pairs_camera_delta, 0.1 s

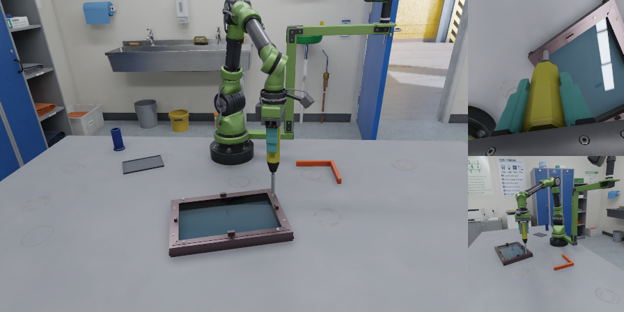R 107 -30 903, 4 89 45, -27 44 -86, 34. Camera 581, -4 -89 -45

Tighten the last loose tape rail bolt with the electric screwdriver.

position x=+0 y=+1 z=+2 rotation rx=-0.2 ry=+0.1 rz=-0.1 grip=-33
